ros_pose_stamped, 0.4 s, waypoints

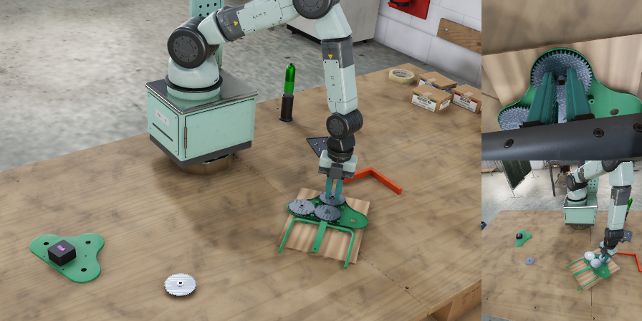R 387 188 791, 0 -1 -100, 76 65 0, 15. Camera 1353 -860 1736, -68 51 -52, 57 82 5
pose: {position: {x: 0.3874, y: 0.1877, z: 0.7914}, orientation: {x: 0.421, y: 0.907, z: -0.004, w: 0.002}}
gripper: {position: 0.0150}

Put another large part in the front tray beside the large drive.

pose: {position: {x: 0.3875, y: 0.1876, z: 0.7919}, orientation: {x: 0.421, y: 0.907, z: -0.004, w: 0.003}}
gripper: {position: 0.0300}
